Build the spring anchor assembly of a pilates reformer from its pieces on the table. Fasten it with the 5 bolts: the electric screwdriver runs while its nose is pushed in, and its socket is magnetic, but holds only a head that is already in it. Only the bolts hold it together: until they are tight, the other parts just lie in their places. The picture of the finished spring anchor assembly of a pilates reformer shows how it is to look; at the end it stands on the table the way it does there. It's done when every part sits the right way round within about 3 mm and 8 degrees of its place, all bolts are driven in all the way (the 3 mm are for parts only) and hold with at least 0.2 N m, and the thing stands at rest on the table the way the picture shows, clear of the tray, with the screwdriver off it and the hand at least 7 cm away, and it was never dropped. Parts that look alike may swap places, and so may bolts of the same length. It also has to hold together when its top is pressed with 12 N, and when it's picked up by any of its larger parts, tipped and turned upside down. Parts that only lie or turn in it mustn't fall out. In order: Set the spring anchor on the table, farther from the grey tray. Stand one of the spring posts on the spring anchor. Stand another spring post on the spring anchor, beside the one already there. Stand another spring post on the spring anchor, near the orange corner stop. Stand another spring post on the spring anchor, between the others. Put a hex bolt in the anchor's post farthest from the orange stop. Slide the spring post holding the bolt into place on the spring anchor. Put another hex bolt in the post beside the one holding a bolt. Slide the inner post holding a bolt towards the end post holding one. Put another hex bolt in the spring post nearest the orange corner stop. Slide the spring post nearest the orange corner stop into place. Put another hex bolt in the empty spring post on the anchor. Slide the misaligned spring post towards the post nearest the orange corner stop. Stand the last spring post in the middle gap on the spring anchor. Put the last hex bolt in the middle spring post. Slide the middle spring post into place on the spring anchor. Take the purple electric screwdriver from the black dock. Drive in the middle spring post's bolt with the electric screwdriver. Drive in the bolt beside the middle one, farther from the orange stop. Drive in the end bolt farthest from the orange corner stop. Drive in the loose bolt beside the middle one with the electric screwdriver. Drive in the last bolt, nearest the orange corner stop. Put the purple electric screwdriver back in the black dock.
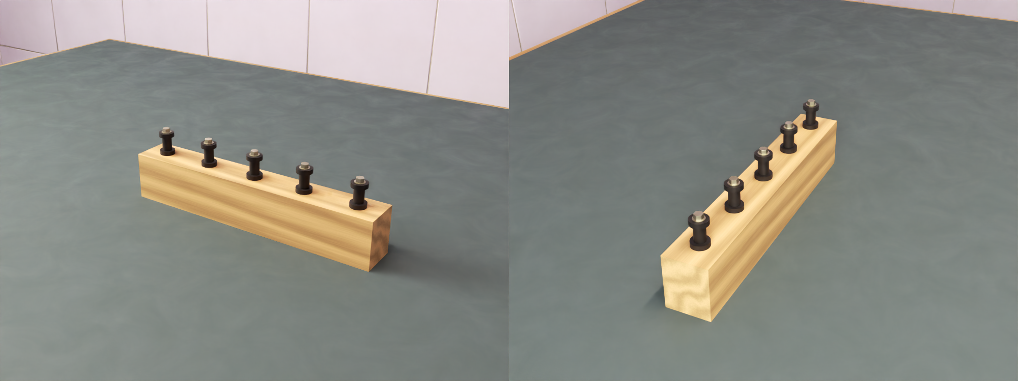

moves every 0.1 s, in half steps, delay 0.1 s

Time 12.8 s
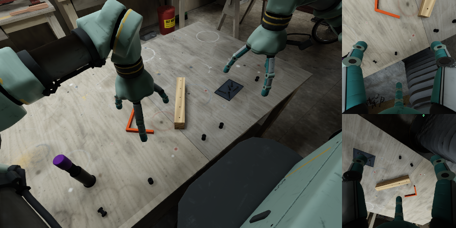C552 R559588356500600500421500438142t500418647i571541647m429541647e623555368 L473595323500600499579501561142t500582647i571459647m429459647e431538268

R500498496 L500498496
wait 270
B500493500
B500480500
B500466500
B500457500
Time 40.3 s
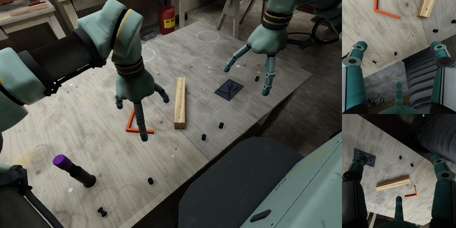C552 R560587356500600501421500438142t500418647i571541647m429541647e626555370 L474595324500600500579500561142t500582647i571459647m429459647e433538270

B500455500
B500461500
B500476500
hold
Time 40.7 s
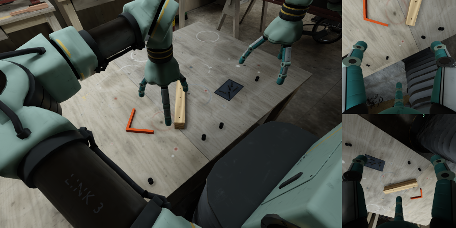C552 R579589370499600499421499439142t500418647i571541647m429541647e641555382 L492595338499600499579502561142t500582647i571459647m429459647e448538282

hold
hold
hold
hold
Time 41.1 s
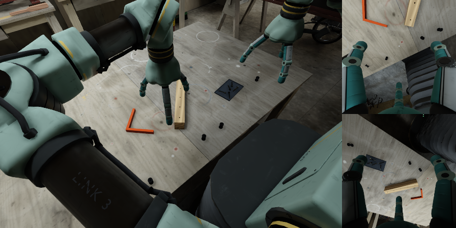C552 R575587368500600501421501438142t500418647i571541647m429541647e640555382 L489595336500600500579500562142t500582647i571459647m429459647e448538281

hold
hold
hold
hold
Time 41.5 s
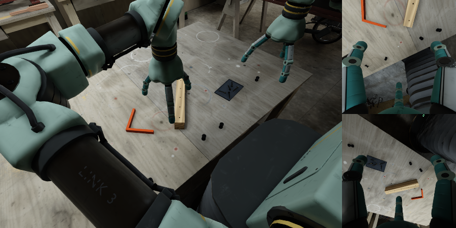C552 R578588370499600500421499438142t500418647i571541647m429541647e641555382 L492595338499600499579501561142t500582647i571459647m429459647e448538282

hold
hold
hold
hold
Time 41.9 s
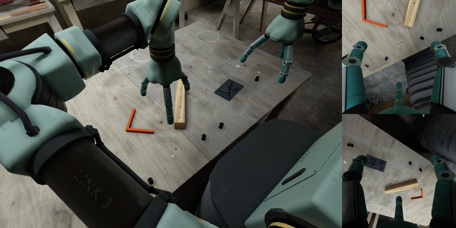C552 R577588369500600500421500438142t500418647i571541647m429541647e641555382 L491595337500600500579500561142t500582647i571459647m429459647e448538282

hold
hold
hold
hold
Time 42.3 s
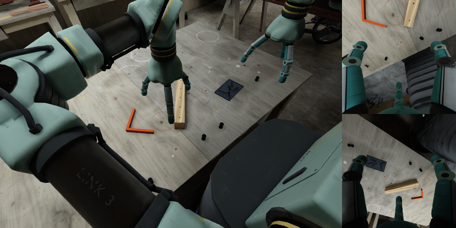C552 R577588369500600500421500438142t500418647i571541647m429541647e641555382 L491595337500600499579501561142t500582647i571459647m429459647e448538282

hold
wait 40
R500496496 L500496496
hold
Re492510502 Le506510500
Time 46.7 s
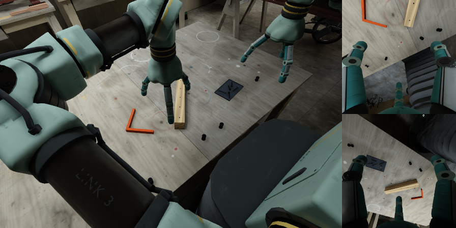C552 R577588369500600500421500438142t500418647i571541647m429541647e641555382 L491595337500600499579501561142t500582647i571459647m429459647e448538282

hold
Re490518500 Le508518498
L500498498
R500498496
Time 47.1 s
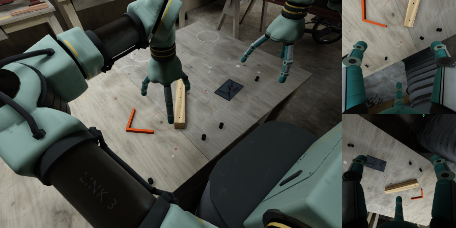C552 R577588369500600500421500438142t500418647i571541647m429541647e640557382 L491595337500600500579501561142t500582647i571459647m429459647e449540281

hold
hold
hold
hold
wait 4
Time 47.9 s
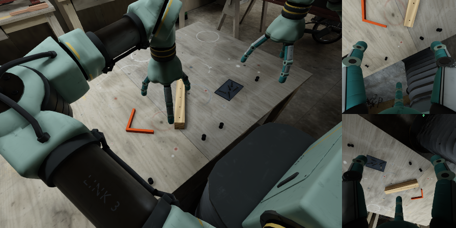C552 R577588369500600500421500438142t500418647i571541647m429541647e640557382 L491595337500600499579501561142t500582647i571459647m429459647e449540281

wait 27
R498498498t500503500i497499500m503499500 Lt500497500i497502500m503502500
R492502500500492500500t500512500i490494500m510494500 L494498488500494500500t500488500i490506500m510506500
R482508505500480500500i490494500m510494500 L483500479500484500500t500488500i490506500m510506500
R458518511500458500500t500510499i491495499m509495499 L465502457500468500500t500490500i490505500m510505500
R435528518502438500500t500507499i491495499m509495499 L446504438500452500500t500493500i490505500m510505500
R411538525502418500500t500506500i490494500m510495500 L427508418500436500500t500494500i490506500m510506500
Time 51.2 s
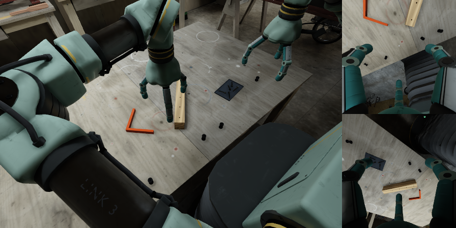C552 R575589370500600500427500432123t500430647i560535647m440535647e638557383 L489595335500600499575501566123t500570647i560465647m440465647e447541279

R397548532502404500500t500506500i489494500m510494500 L417510403500426500500t500495500i491506500m509506500
R391554534500394502500t500506500i489494500m511494500 L410510391500418500500t500494500i491506500m509506500
R389558536500392502500t500507500i496497500m504497500 L406510383500416500500t500493500i490506500m510506500
R391558534500390502500t500508500i496497500m504497500 L404510383500414500500t500492500i490506500m510506500
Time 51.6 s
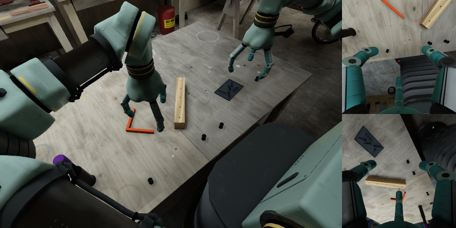C552 R561596375500600500465500406100t500438646i548528647m452528647e626558386 L477597322500600499547501588101t500562647i549472647m451472647e439544264

R393560530502390502500t500508500m503498500 L406510385500414500500t500492500i490506500m510506500
R391560530502390502500t500498500i497498500 L406510389500414500500t500491500i490506500m510506500
R389562532502390502500t500502500i490495499m509495499 L404510391500416500500t500492500i489506500m511506500
R385560538502390502500t500508500i484491498m515491498 L404510393498416500500t500491500i489506500m511506500
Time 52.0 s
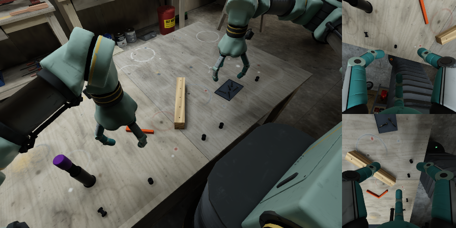C552 R544606380500600499521499402088t500446646i544525647m456525647e613560388 L463598305500600500503500600076t500552647i538479647m463479647e432548242

R383560542502390502500t500515499i482490497m518490497 L404510393498416500500t500489500i489506500m511506500
R383558540502390502500t500503500i506504501m494503501 L404508393498414502500t500488500i489506500m511506500
R383558536502390502500 L404508393498414502500t500487500i495503500m505503500
R391562532500394502500 L408506395500418502500t500487500i495503500m505503500
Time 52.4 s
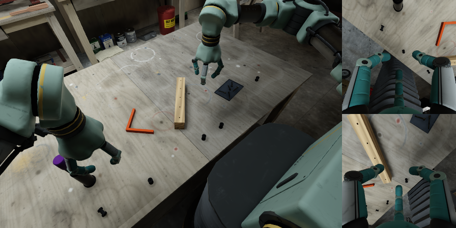C552 R526615387500600499571499430060t500455646i530517645m470517645e597561388 L447600289501600500460500592049t500540647i525486647m475486647e431553222

R401568527500400502500 L415506401500426500500t500487500i496502500m504502500
R421574525500416502500 L433504420500440500500t500498499i495503498m505503498
R439578522502436502500 L454502442498456500500t500495497i490506496m510506496
R463570517502460502500 L475500467498474502500t500491496i486508493m514508493
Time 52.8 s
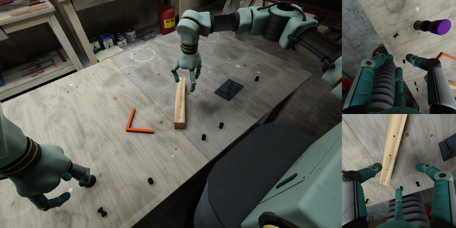C552 R510625391501600499597499476083t500450646i543525647m457524647e580563385 L433602274501600500427500568031t500526647i520489647m481489647e433557205

R480558511 Lt500487496i486508493m514508493
R494536506 Lt500491497
R500518502500496502500 L502498498500498500500t500504503i511494505m489494505
R502506500
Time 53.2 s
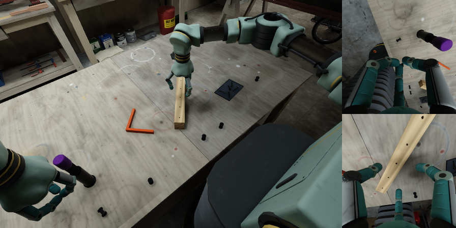C552 R505635393501600499600499493083t500450646i543525647m457525647e575569383 L430602271500600499419500559004t500515642i507497640m494497640e434557202

hold
hold
hold
L504496500
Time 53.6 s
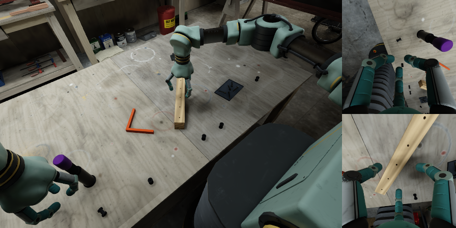C552 R505636394500600499600500494083t500450646i543525647m457525647e575569383 L430602270501600500419501559027t500522646i519490646m481490646e435558202

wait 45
R504502500
R502512500
R502530500
R502548500
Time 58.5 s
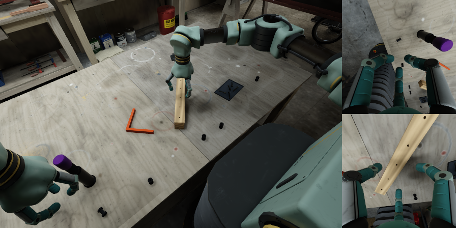C552 R505637394500600499600500494083t500450646i543525647m457525647e575570383 L430602270501600500419501559027t500522646i519490646m481490646e434558202

R502562500
R504568500
R504566500
R504560502
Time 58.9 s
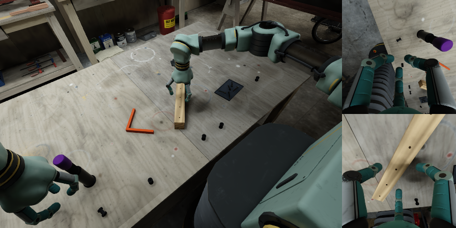C552 R505647394500600499600500494083t500450646i543525647m457525647e574577382 L430602270501600500419501559027t500522646i519490646m481490646e434558202

R504548502
R504534502
R504520500
hold
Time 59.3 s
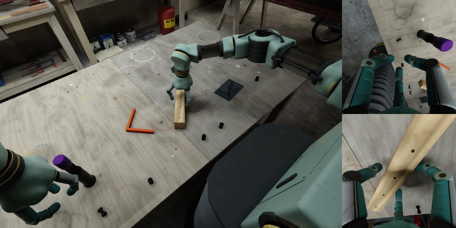C552 R505654394500600499600500494083t500450646i543525647m457525647e573580381 L430602270501600500419501559027t500522646i519490646m481490646e434558202

hold
hold
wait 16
Rt500508500i493496500m507496500
Rt500512500i490494500m511494500
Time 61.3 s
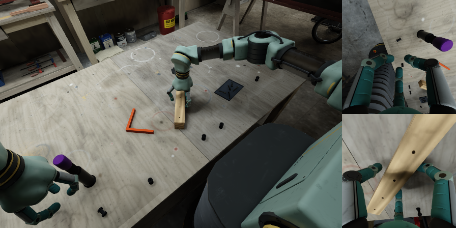C552 R505655394500600499600500494083t500450646i543525647m457525647e573581381 L430602270501600500419501559027t500522646i519490646m481490646e434558202

Rt500512500i490494500
Rt500512500i489494500m511494500
Rt500502500i489493500m511494500
Ri499499499m502498499
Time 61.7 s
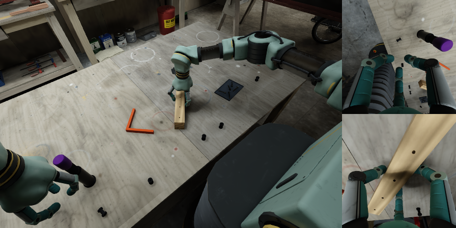C552 R505655394500600499600500494059t500462647i531519647m468520647e573581381 L430602270501600500419501559027t500522646i519490646m481490646e434558202

Rt500507498i496495498m504495498
Rt500514496i492492496m508492496
Rt500517495i487489495m512489495
Ri489489495
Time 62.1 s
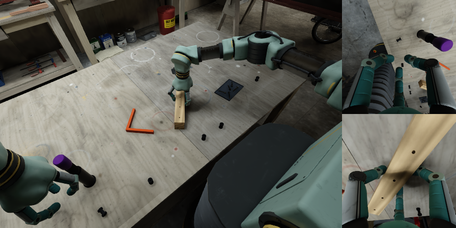C552 R505655394500600499600500494054t500462647i527518646m472519646e573581381 L430602270501600500419501559027t500522646i519490646m481490646e435558202

Rt500518496i491488496m509488496
Rt500516496i494488497m506488497
Ri495487497m505487497
hold
Rm504487497
Ri496487497m504486497
hold
Ri497487497m503486497
Rt500517495
Ri498486497m502486497
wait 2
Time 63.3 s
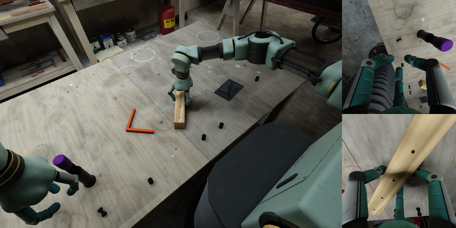C552 R505655394500600499600500494050t500461647i524517645m475517645e573581381 L430602270501600500419501559027t500522646i519490646m481490646e434558202

hold
Ri498487497
hold
hold
hold
hold
Rt500518495
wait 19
Ri499487498
hold
hold
Rm501487497
hold
hold
hold
hold
R500496498
R500490498
R502480498
R504466496e502490502
R506452494
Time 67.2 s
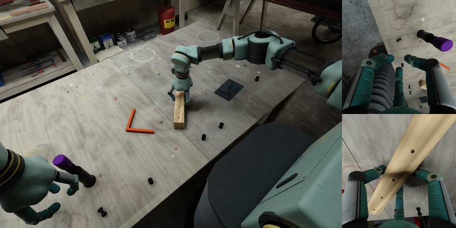C552 R505655394500600499600500494050t500461647i524516646m475516645e573581381 L430602270501600500419501559027t500522646i519490646m481490646e434558202

R506440486500496502500
R503442474500488502500 L504496498
R494454454500480502500
R490468434500470500500
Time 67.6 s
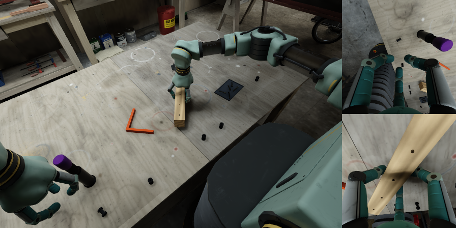C552 R505647392499600499600501497050t500460647i524516646m475516645e575576383 L430602270501600500419501559027t500522646i519490646m481490646e435557202

R483482419500464500500
R479486407500458500500i499487497m502488498
R477490399500456500500
R476490395500456500500
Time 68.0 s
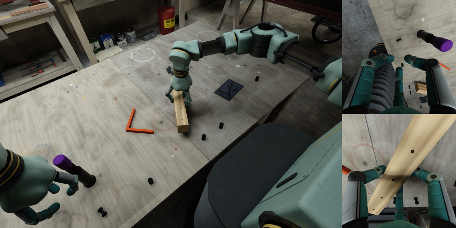C552 R502645382500600500599500513050t500460647i524516646m475516645e573575382 L430602270501600500419501559027t500522646i519490646m481490646e435557202

R478492393500456500500
R480494393500456500500
R480494397498456500500
R483496401498456502500
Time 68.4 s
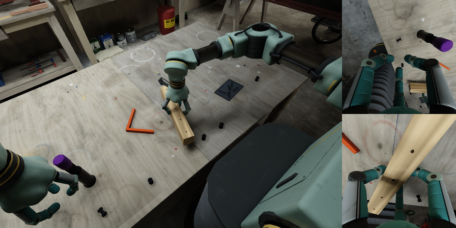C552 R498644366500600500593500536050t500460647i524516646m475516646e567574379 L430602270501600500419501559027t500522646i519490646m481490646e435557202

R483500407498460502500
R487508416500464502500
R492520436500474500500
R497532456500482500500
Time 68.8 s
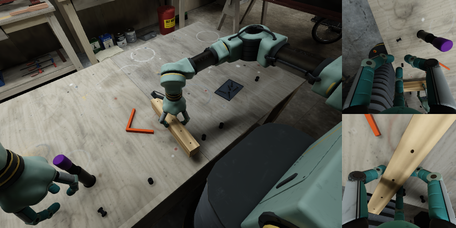C552 R495645350500600500582500557050t500460647i524516646m475516646e559575375 L430602270501600500419501559027t500522646i519490646m481490646e434557202

R501540476
R504540488
R506534496
R506524498
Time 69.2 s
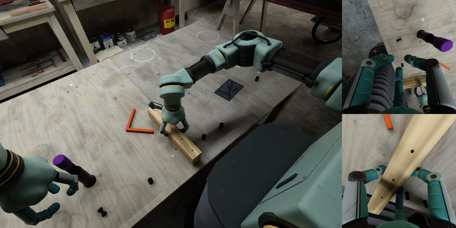C552 R494651346500600500579500562050t500460647i524516646m475516646e558578374 L430602270501600500419501559027t500522646i519490646m481490646e434557202

R504516498
hold
hold
hold
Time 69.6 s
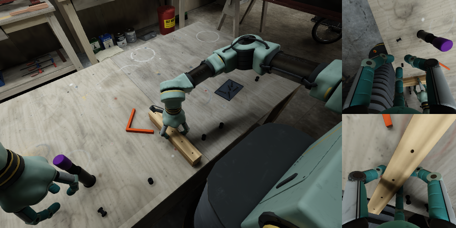C552 R495655345500600500579500562050t500460647i524516646m475516646e558580373 L430602270501600500419501559027t500522646i519490646m481490646e435557202

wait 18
R504498498t500510498i498495499m502495499
Rt500501500i499500500m501500500
Rt500498500i501501500m499501500
Rt500497500i503501500m497501500
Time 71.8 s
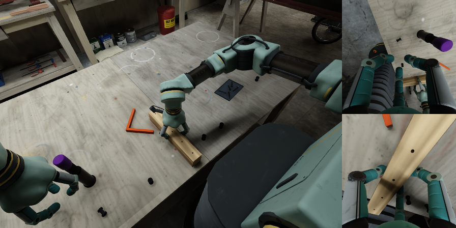C552 R495655345500600500579500562051t500459647i524517646m476517646e558581373 L430602270501600500419501559027t500522646i519490646m481490646e434557202

Rt500496500i504501500m495501500
Rt500493499i512505500m487505500
R502498500t500492499i515507500m484507500
Rt500497500m488505501
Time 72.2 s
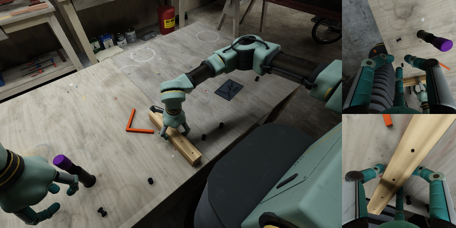C552 R495655345500600500579500562070t500452646i534521646m465522646e558581374 L430602270501600500419501559027t500522646i519490646m481490646e434557202

Ri507503500
hold
Rt500501500
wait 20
R502492500
R502482500e498498500
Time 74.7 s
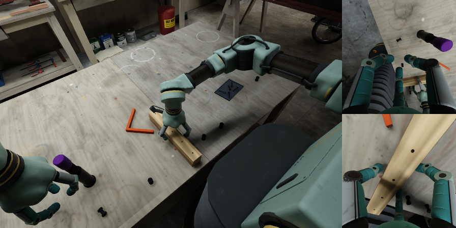C552 R495655345500600500579500562080t500452647i541524646m459524647e558581373 L430602270501600500419501559027t500522646i519490646m481490646e434557202

R500462500
R500440502
R500420502
R504408502
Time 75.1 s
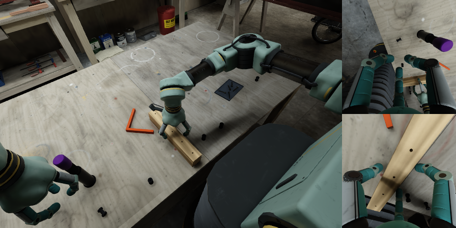C552 R494650346500600500579500562080t500452647i541524646m459524647e558577374 L430602270501600500419501559027t500522646i519490646m481490646e434558202

R504412502
R504428502
R502450500
hold
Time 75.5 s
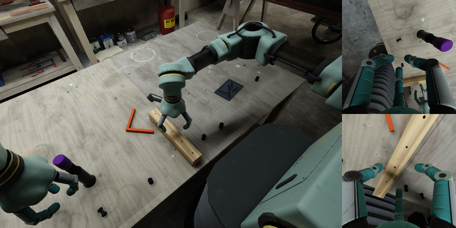C552 R494639346500600500579500562080t500452647i541524646m459524647e559570375 L430602270501600500419501559027t500522646i519490646m481490646e434558202

hold
hold
hold
hold
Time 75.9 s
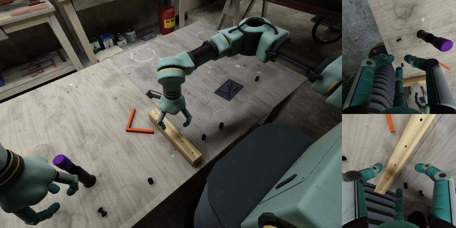C552 R494635346500600500579500562080t500452647i541524646m459524647e559568375 L430602270501600500419501559027t500522646i519490646m481490646e434558202

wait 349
R512496500
R526496499t500503500i498498501m502499500
R552496502498500498500t500511500i491494501m509494500
R576498507498502496500t500512500i490494501m510494500
R600504513494506490500t500512500i489494500m511494500
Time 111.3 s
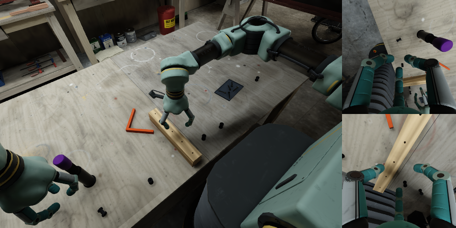C552 R500635346501600499579500562064t500461647i535520647m465520647e563567378 L430602270501600500419501559027t500522646i519490646m481490646e434558202

R617514516492508486500t500513500i489494500m511494500
R625524516489512480500t500513500i489494500m511493500
R627532516487512476500t500508500e581530531
R629538516487514474500t500504499i494496498m506496498
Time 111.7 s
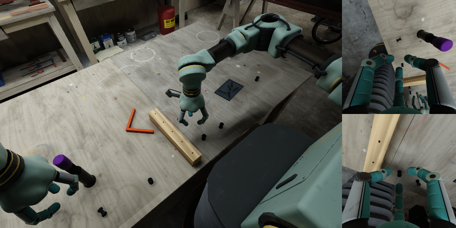C552 R515638348507600495581497558039t500474647i524514647m475514647e572568382 L430602270501600500419501559027t500522646i519490646m481490646e434558202

R631540520487514474500t500508497i489494496m511494496
R631540520487514474500t500512495i485491493m515492493
R627538520487512474500
R613540516489512476500t500506498m508496497
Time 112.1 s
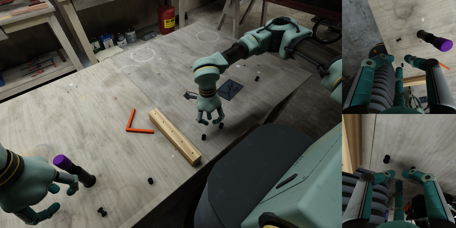C552 R535644351519597487585490553013t500484643i512507642m488507642e585573386 L430602270501600500419501559027t500522646i519490646m481490646e434558202

R594542513491510480500t500492504i509505505m491505505
R566542508496506486500
R542540505
R522528503i505503502
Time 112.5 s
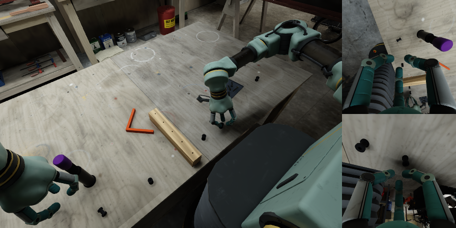C552 R549651352528594482586484549025t500478646i517510646m483510646e597577388 L430602270501600500419501559027t500522646i519490646m481490646e435558202

hold
hold
hold
hold
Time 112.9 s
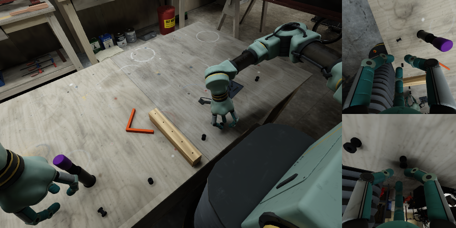C552 R550653353529594482586483549028t500478647i519511647m481511646e597578387 L430602270501600500419501559027t500522646i519490646m481490646e435558202

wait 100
R496498496500500502500
R488498492502500506500
R471496481506500512500
R451492470513500520500
R433492462517500527500
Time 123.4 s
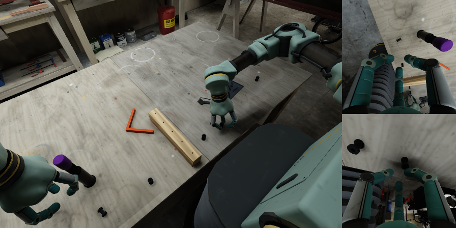C552 R549653352527595482586484549028t500478647i519511647m481511646e596579387 L430602270501600500419501559027t500522646i519490646m481490646e434558202

R420492457519502531500
R418496457519500533500
R419502459517500531500t500501500i499500500m501500500
R435514466515500526500t500503499i496498499m503498499
